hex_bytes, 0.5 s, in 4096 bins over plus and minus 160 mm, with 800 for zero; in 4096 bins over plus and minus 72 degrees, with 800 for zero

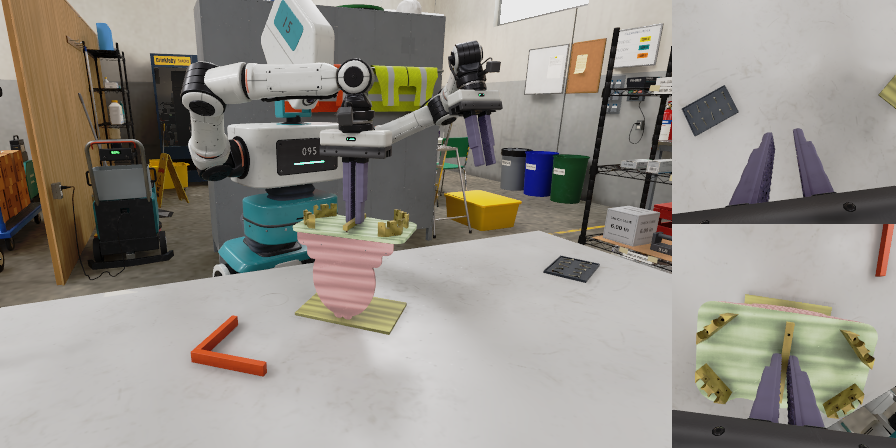R 37 212 807, 0 100 0, -92 0 39, 8. L 356 129 1019, 15 94 -31, -89 0 -45, 25. Base. Camera 409, 0 27 96, 100 0 0

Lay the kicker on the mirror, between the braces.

8017FE8207FD7F2801FF6800800800800800800CDD800800800
